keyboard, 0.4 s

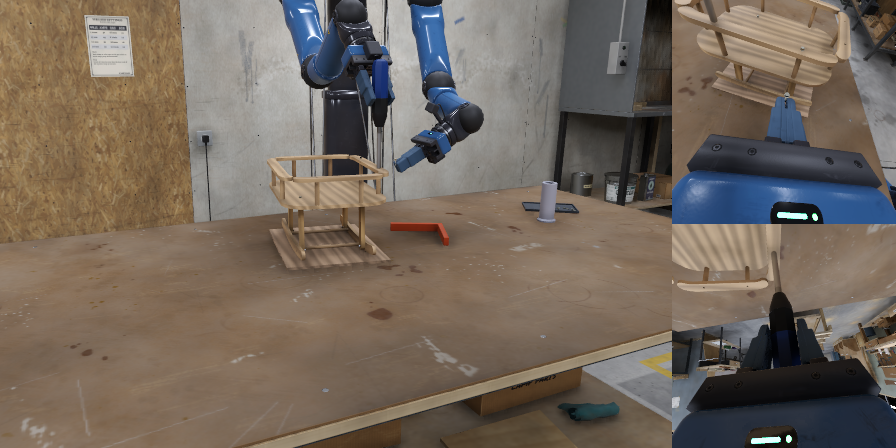R 93 63 1248, 27 78 -56, 90 0 44, 36. L 161 235 1411, -80 49 -34, -40 0 92, 2. Base. Camera 406, 0 26 96, 100 0 0

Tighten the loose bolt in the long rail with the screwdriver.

R> r7 s1 x36 L> x1
